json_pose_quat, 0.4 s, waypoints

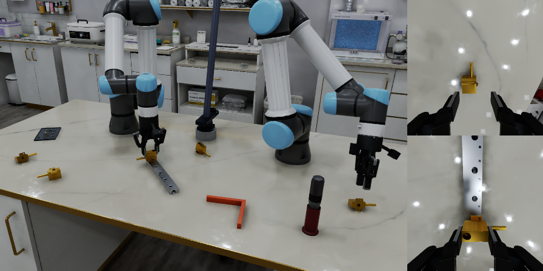R 347 -107 70, 0 0 -100, 74 -67 0, 42. L 347 677 95, 33 2 -95, 91 26 32, 56. Camera 1453 545 674, -86 -33 -39, -36 93 1
{"right": {"position": [0.347, -0.107, 0.070], "rotation": [0.001, 0.915, 0.403, 0.000], "gripper": 0.042}, "left": {"position": [0.347, 0.677, 0.095], "rotation": [0.125, 0.599, 0.784, 0.108], "gripper": 0.056}}

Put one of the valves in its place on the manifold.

{"right": {"position": [0.347, -0.107, 0.064], "rotation": [0.001, 0.915, 0.403, 0.002], "gripper": 0.033}, "left": {"position": [0.347, 0.678, 0.096], "rotation": [0.131, 0.597, 0.784, 0.107], "gripper": 0.055}}
